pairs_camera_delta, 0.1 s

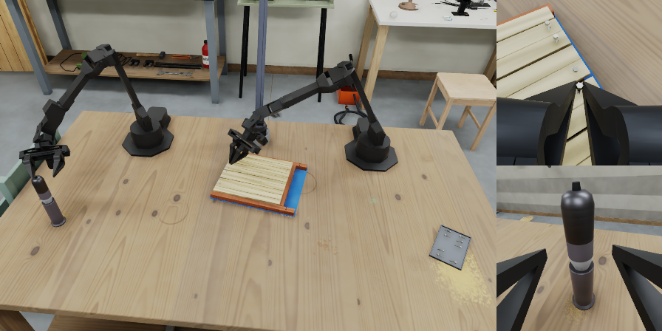R -664 34 1227, 24 81 -53, -97 17 -19, 60. L -60 -15 1440, -48 85 22, -64 -52 57, 6. Camera 1005, 0 -75 -66

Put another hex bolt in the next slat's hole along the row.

L: position x=-1 y=+1 z=+2 grip=-4
